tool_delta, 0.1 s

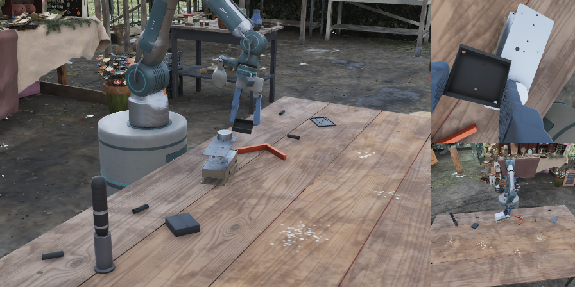R 68 525 1664, -23 96 -18, -96 -20 18, 60. Base. Camera 703, 0 34 94, 100 -1 0

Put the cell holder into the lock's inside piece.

R535534514503518505490 B500500500
